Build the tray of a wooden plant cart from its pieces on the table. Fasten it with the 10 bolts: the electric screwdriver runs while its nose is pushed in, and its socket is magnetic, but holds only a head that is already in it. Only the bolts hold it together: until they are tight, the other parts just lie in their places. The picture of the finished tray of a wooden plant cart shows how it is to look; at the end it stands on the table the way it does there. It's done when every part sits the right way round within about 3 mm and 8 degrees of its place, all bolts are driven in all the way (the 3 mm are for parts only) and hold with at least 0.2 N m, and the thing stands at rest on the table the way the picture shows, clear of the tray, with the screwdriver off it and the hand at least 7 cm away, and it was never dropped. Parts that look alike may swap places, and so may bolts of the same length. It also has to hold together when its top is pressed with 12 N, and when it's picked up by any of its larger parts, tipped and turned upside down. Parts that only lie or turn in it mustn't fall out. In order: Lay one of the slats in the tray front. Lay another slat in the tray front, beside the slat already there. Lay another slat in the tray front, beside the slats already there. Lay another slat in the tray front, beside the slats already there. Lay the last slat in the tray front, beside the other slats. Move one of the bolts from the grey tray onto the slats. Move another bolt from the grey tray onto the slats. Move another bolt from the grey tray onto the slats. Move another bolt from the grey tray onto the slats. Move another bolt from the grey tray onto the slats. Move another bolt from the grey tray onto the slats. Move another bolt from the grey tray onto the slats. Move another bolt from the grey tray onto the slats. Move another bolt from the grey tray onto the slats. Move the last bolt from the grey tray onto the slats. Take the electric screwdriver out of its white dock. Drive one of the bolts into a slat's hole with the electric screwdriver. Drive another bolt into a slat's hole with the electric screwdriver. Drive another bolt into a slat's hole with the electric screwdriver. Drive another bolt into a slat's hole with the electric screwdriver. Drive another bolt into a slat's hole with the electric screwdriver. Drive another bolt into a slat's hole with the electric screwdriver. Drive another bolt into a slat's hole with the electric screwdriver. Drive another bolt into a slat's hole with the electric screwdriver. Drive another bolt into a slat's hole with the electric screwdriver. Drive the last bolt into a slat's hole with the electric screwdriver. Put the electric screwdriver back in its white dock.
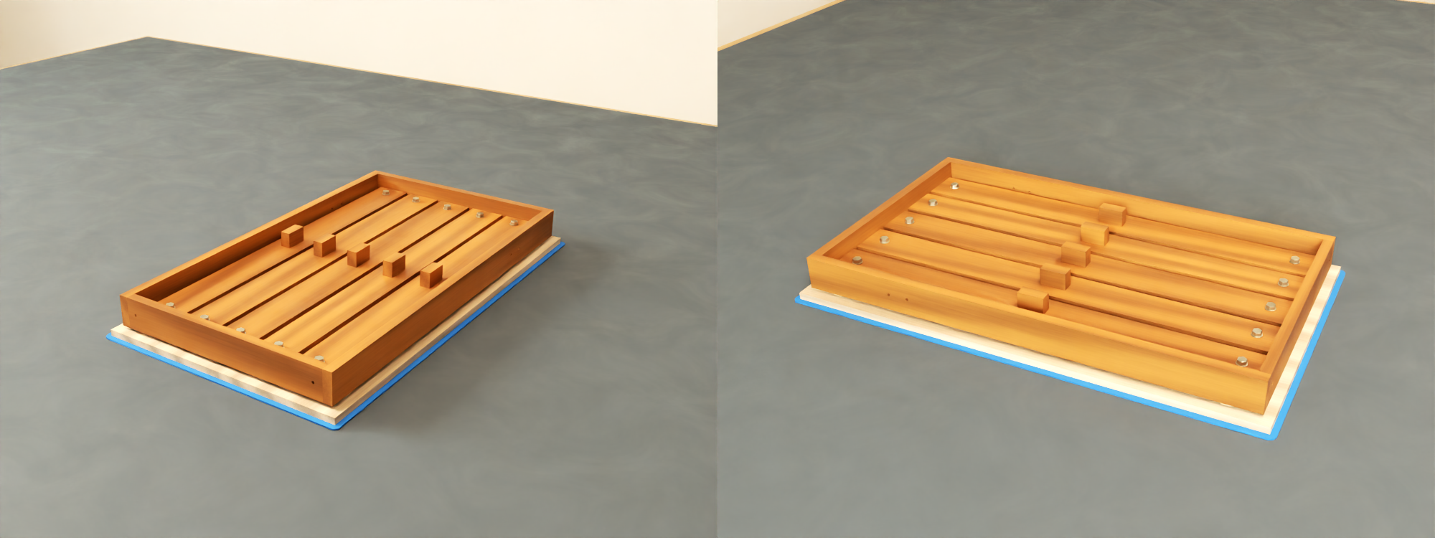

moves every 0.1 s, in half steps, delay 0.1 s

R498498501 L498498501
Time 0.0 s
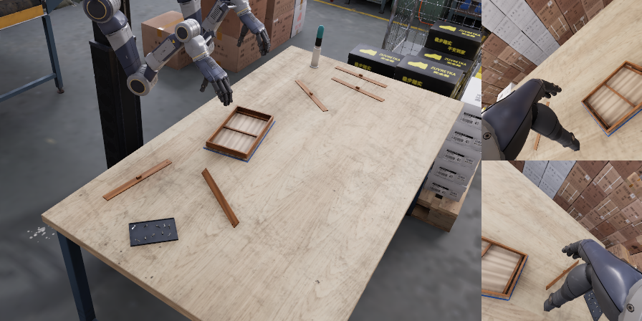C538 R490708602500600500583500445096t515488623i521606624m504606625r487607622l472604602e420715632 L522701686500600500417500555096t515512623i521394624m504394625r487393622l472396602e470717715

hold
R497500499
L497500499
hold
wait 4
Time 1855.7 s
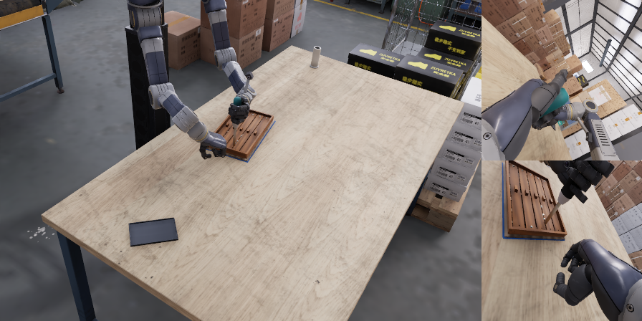C538 R490763582500600500588500547004t518533606i518561608m506544575r490540566l479539560e438731633 L500726609425476439436504577000t564403578i521461584m505469573r489471566l471453576e497738734

hold
hold
hold
hold
hold
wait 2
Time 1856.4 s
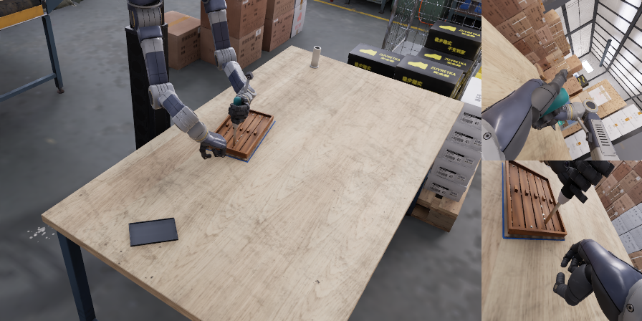C538 R490763582500600500588500547004t518533606i518561608m506544575r490540566l479539560e438731633 L500726609425476439436504577000t564403578i521461584m505469573r489471566l471453576e497738734

hold
hold
hold
hold
hold
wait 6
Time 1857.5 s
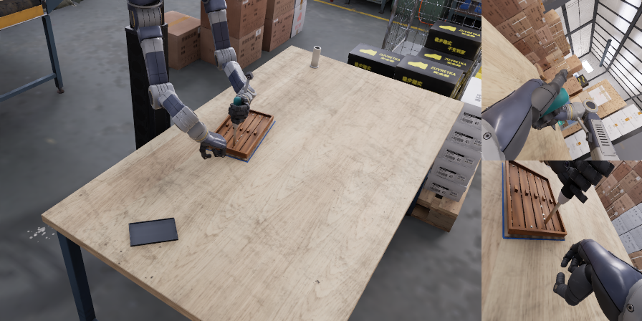C538 R490763582500600500588500547004t518533606i518561608m506544575r490540566l479539560e438731633 L500726609425476439436504577000t564403578i521461584m505469573r489471566l471453576e497738734

hold
hold
hold
hold
hold
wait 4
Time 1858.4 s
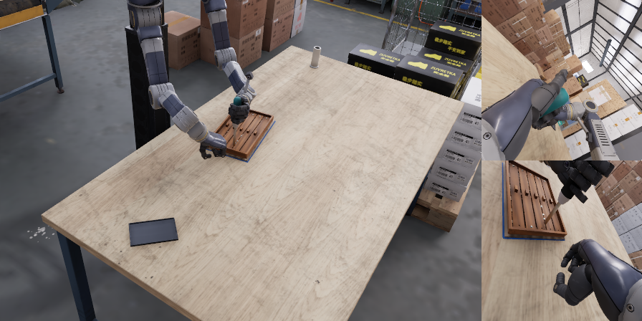C538 R490763582500600500588500547004t518533606i518561608m506544575r490540566l479539560e438731633 L500726609425476439436504577000t564403578i521461584m505469573r489471566l471453576e497738734

hold
hold
hold
hold
hold
hold
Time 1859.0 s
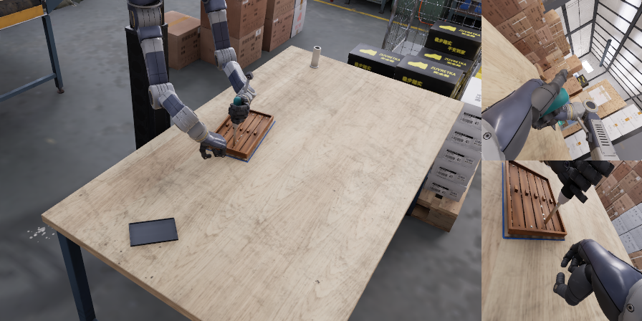C538 R490763582500600500588500547004t518533606i518561608m506544575r490540566l479539560e438731633 L500726609425476439436504577000t564403578i521461584m505469573r489471566l471453576e497738734

hold
hold
L499494503
L500488504
L500480504
L501474502
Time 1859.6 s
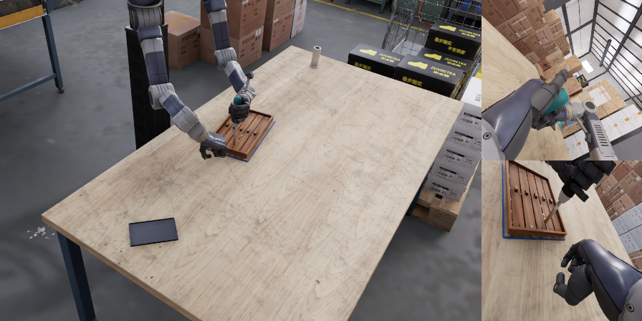C538 R490763582500600500588500547004t518533606i518561608m506544575r490540566l479539560e438731633 L500725609425476439436503577000t564403578i521461584m505469573r489471566l471453576e497738734

L506476498
L515478490497498499500
L527486476
L532494465e525468453
L532498468m500498494
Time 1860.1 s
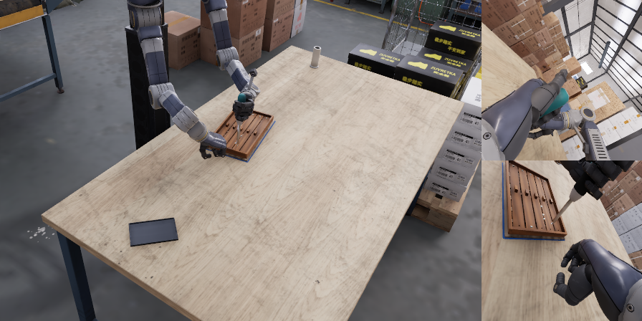C538 R490763582500600500588500547004t518533606i518561608m506544575r490540566l479539560e438731633 L505720605425475438436504576000t564403578i521461584m505469573r489471566l471453576e499736731

L522500479
L509498492
L502496499
hold
hold
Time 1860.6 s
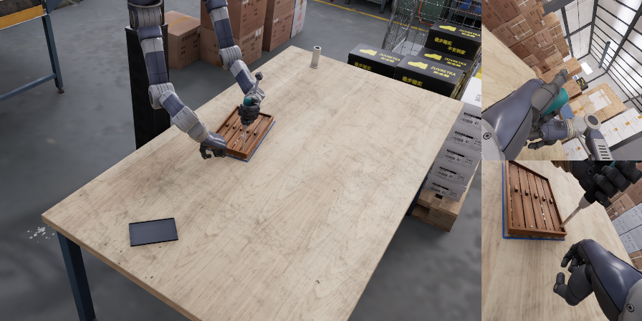C538 R490763582500600500588500547004t518533606i518561608m506544575r490540566l479539560e438730633 L509720600425475438436504576000t564403578i521461584m505469573r489472566l471453576e502731724

hold
hold
hold
hold
hold
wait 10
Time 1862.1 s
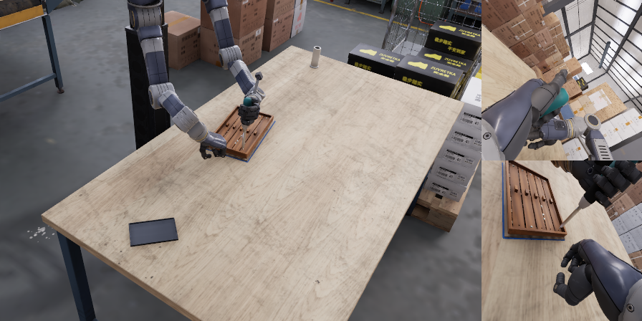C538 R490763582500600500588500547004t518533606i518561608m506544575r490540566l479539560e438730633 L509720600425475438435504576000t564403578i521461584m505469573r489472566l471453576e502731724

hold
hold
hold
hold
hold
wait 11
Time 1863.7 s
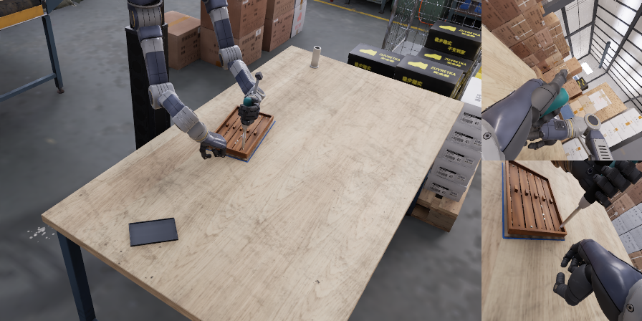C538 R490763582500600500588500547004t518533606i518561608m506544575r490540566l479539560e438730633 L509720600425475438435504576000t564403578i521461583m505469573r489472566l471453576e502731724

hold
hold
hold
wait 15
L499498503
L498502501
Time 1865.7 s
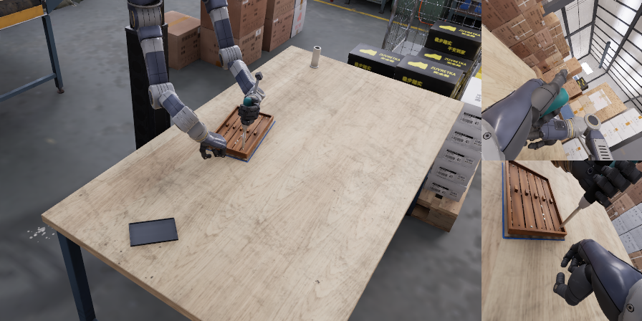C538 R490763582500600500588500547004t518533606i518561608m506544575r490540566l479539560e438730633 L509720600425475438435504576000t564403578i521461584m505469573r489472566l471453576e502731724

L500506500
L500504500
L499502503
L498500504
L499502503
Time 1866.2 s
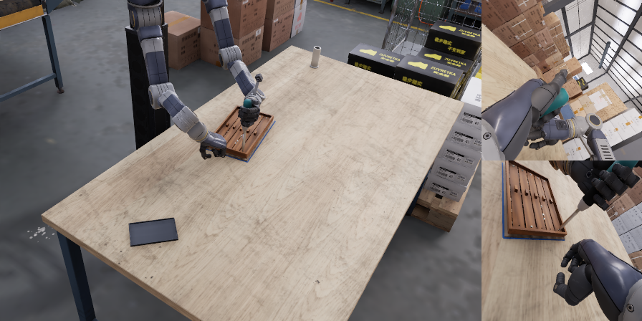C538 R490763582500600500588500547004t518533606i518561608m506544575r490540566l479539560e438730633 L509722600425475438435504576000t564403578i521461583m505469573r489472566l471453576e502730723

L499502503
L499502503
hold
hold
hold
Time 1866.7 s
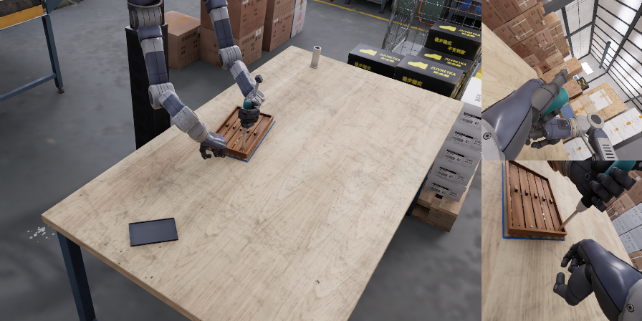C538 R490763582500600500588500547004t518533606i518561608m506544575r490540566l479539560e438730633 L509723600425475438435504576000t564403578i521461583m505469573r489472566l471453576e502730723

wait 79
L499498503
L499502503
L499504503
L498506504
L498506504
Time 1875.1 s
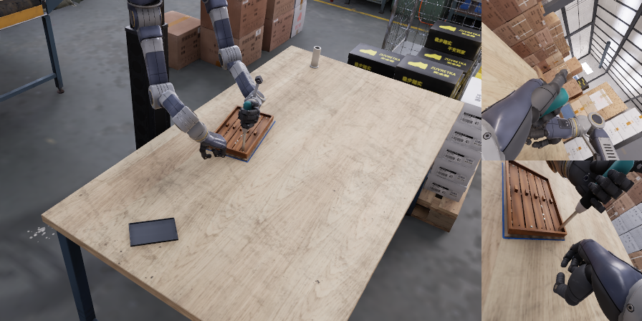C538 R490763582500600500588500547004t518533606i518561608m506544575r490540566l479539560e438730633 L509724600425475438435504576000t564403578i521461583m505469573r489472566l471453576e502730723

L499506503
L499508503
L499508503
L499508503
hold
hold
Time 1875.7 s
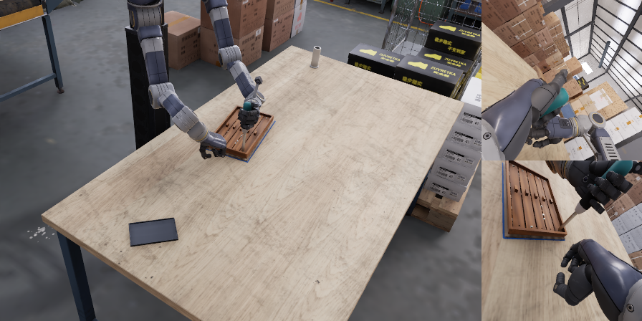C538 R490763582500600500588500547004t518533606i518561608m506544575r490540566l479539560e438730633 L509725600425476438436505576000t565403578i521461583m505469573r489472566l471453576e502730722

L500508504
hold
hold
hold
hold
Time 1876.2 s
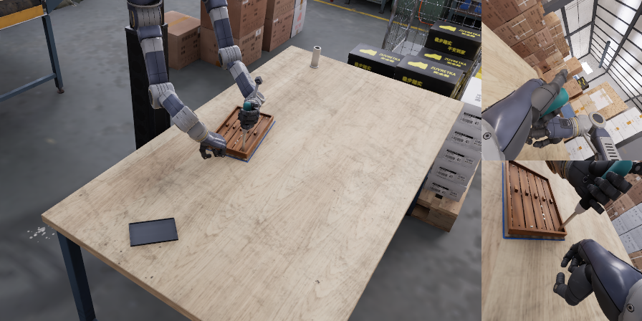C538 R490763582500600500588500547004t518533606i518561608m506544575r490540566l479539560e438730633 L509725600425476438436505576000t565403578i521461583m505469573r489472566l471453576e502729722

hold
hold
hold
L498508504
hold
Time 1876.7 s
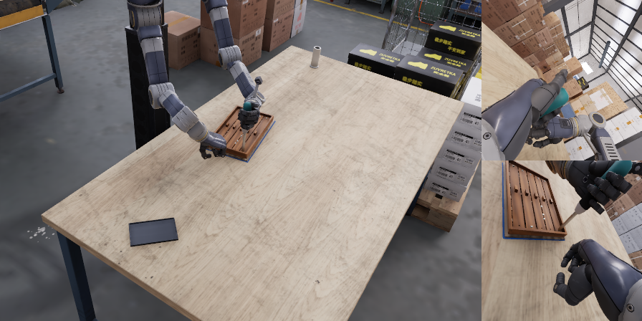C538 R490763582500600500588500547004t518533606i518561608m506544575r490540566l479539560e438730633 L509725600425476438436505576000t565403578i521461583m505469573r489472566l471453576e502730722

L500510504
hold
hold
hold
hold
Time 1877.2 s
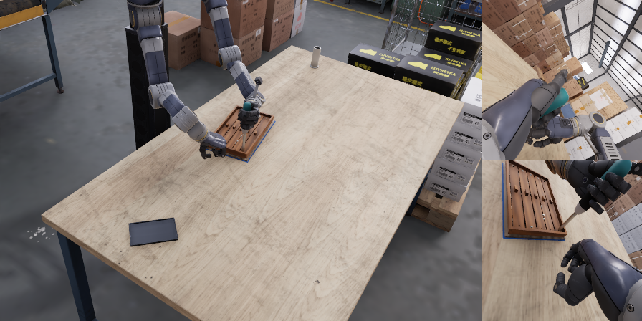C538 R490763582500600500588500547004t518533606i518561608m506544575r490540566l479539560e438730633 L509725600425476438436505576000t565403578i521461583m505469573r489472566l471453576e502729722

hold
hold
hold
hold
L500510504
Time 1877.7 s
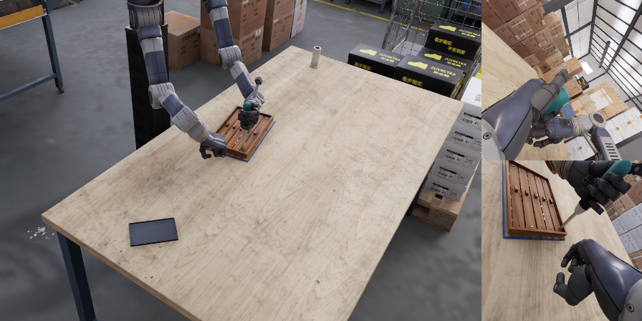C538 R490763582500600500588500547004t518533606i518561608m506544575r490540566l479539560e438730633 L509725600425476438436505576000t565403578i521461583m505469573r489472566l471453576e501729722

hold
hold
hold
hold
hold
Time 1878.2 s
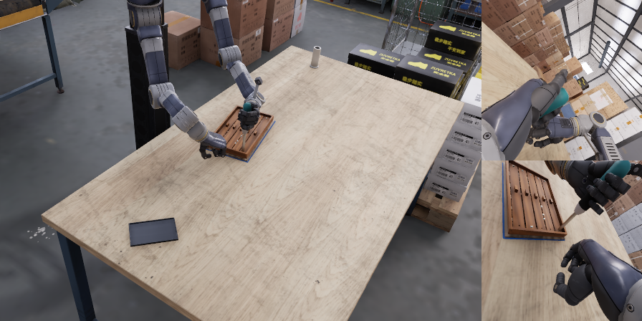C538 R490763582500600500588500547004t518533606i518561608m506544575r490540566l479539560e438730633 L509725600425476438436505576000t565403578i521461583m505469573r489472566l471453576e501729722

hold
L499510503
hold
hold
hold
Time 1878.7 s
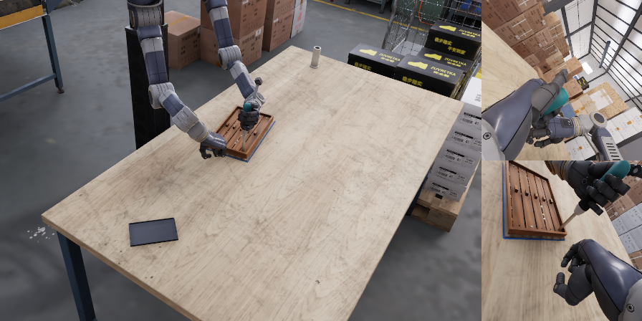C538 R490763582500600500588500547004t518533606i518561608m506544575r490540566l479539560e438730633 L509726599425476438435505576000t565403578i521461583m505469573r489472566l471453576e501729722

hold
hold
hold
hold
L499508506
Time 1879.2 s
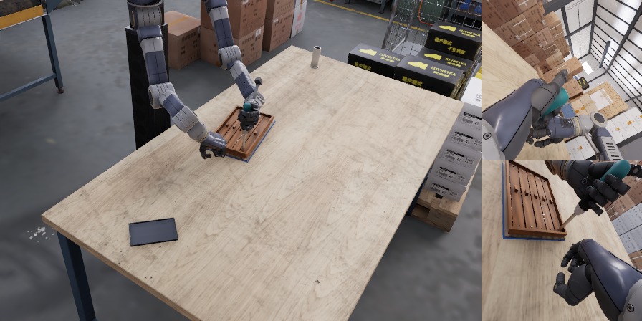C538 R490763582500600500588500547004t518533606i518561608m506544575r490540566l479539560e438730633 L509726599425476438435505576000t565403578i521461583m505469573r489472566l471453576e501729722

hold
hold
L500508504
hold
hold
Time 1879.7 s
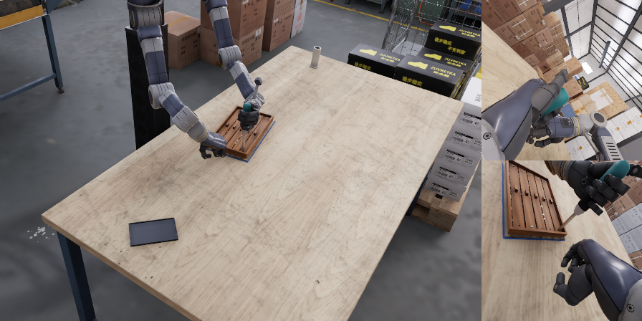C538 R490763582500600500588500547004t518533606i518561608m506544575r490540566l479539560e438730633 L509726600425476438436505576000t565403578i521461583m505469573r489472566l471453576e501729722

hold
hold
hold
hold
hold
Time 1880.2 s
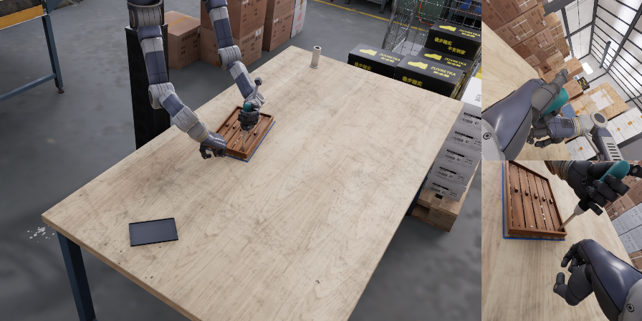C538 R490763582500600500588500547004t518533606i518561608m506544575r490540566l479539560e438730633 L509726600425476438435505576000t565404578i521461584m505469573r489471566l471453576e501730722

hold
L500508504
hold
hold
L498508504
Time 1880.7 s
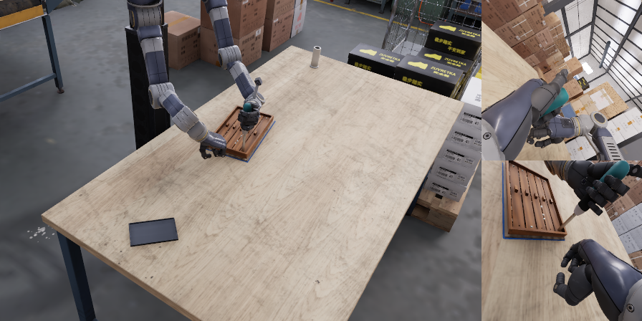C538 R490763582500600500588500547004t518533606i518561608m506544575r490540566l479539560e438730633 L509726599426476438435505576000t566404578i521460584m505468574r489471567l471453576e501729722

hold
L500510504
hold
hold
hold
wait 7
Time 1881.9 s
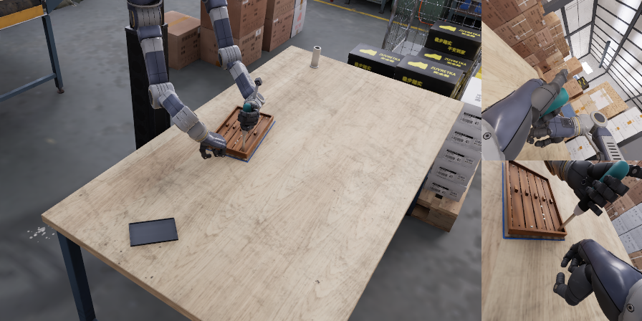C538 R490763582500600500588500547004t518533606i518561608m506544575r490540566l479539560e438730633 L509726599425476438436505576000t565404578i521461584m505469573r489471566l471453576e501729721

L500510504
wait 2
L500508504
L500502504
L497498507497500499500
L480500520490500488500
L457506532484500475500
L448510538481500470500
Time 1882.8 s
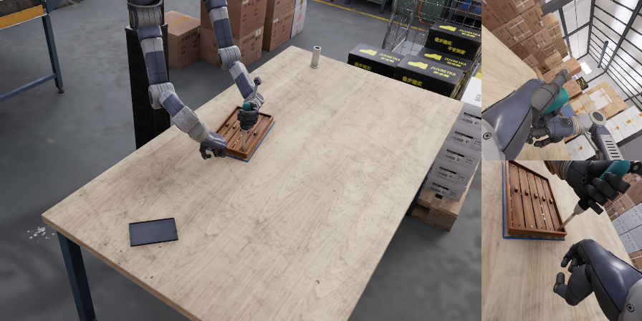C538 R490763582500600500588500547004t518533606i518561608m506544575r490540566l479539560e438730633 L507726601424477439436510576000t565403578i521461584m505469573r489472566l471453576e500730723

L448514538480502468500
L451518535481502470500e488514515
L457518532483500473500
L468514525487500480500
L481506515491500486500
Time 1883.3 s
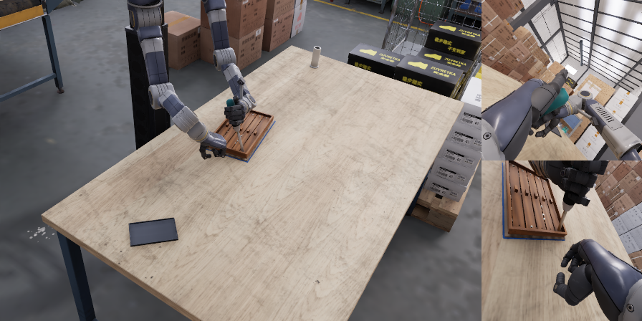C538 R490763582500600500588500547004t518533606i518561608m506544575r490540566l479539560e438731633 L494730610419489442443541572000t565404578i521461584m505469573r489471566l471453576e495736728

L495488503499500498500
L510472496507500507500
L513474499508500509500
L512484504507500512500
L515488509511500517500
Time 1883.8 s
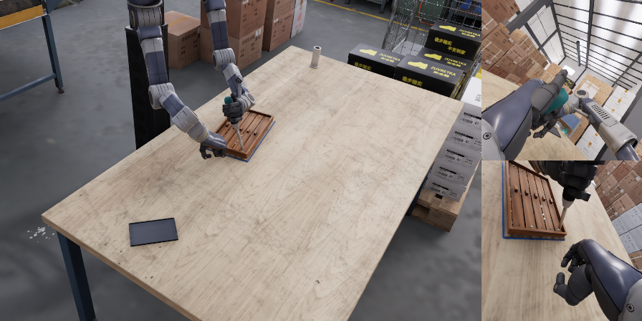C538 R490763582500600500588500547004t518533606i518561608m506544575r490540566l479539560e438731633 L493728610419489443444541572000t565403578i521461584m505469573r489472566l471453576e495736729

L518484510513500520500
L521482510515498524500
L522482512516498525500
L522484512515500524500
L518488510515502519500
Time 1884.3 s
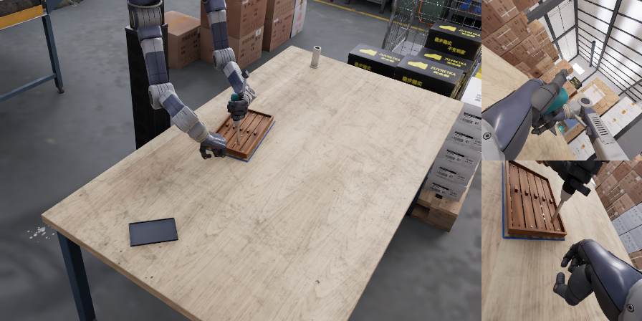C538 R490763582500600500588500547004t518533606i518561608m506544575r490540566l479539560e438731633 L498724612423480440437519575000t565403578i521461584m505469573r489472566l471453576e495738735

L511494507511500514500e514500510
L508500505506500510500
L503500505
hold
hold
